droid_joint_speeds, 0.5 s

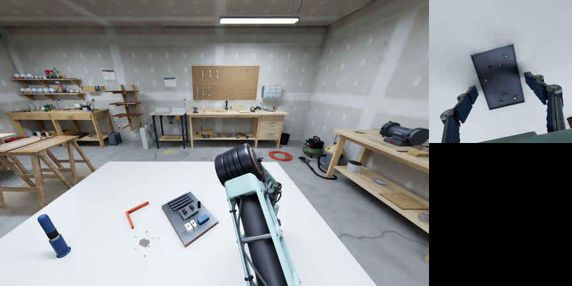R joints -20 48 -44 104 47 47 106, 510 -99 40, 1 2 -100, -44 90 2, 105. Torso joints 306. Base. Camera 13 135 721, 93 0 -37, 0 -100 0

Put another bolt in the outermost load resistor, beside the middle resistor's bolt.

[0.46, -0.29, 0.23, 0.08, 0.16, 0.21, -0.71, 0.80, 0.000, 0.000, 0.000, 0.000]
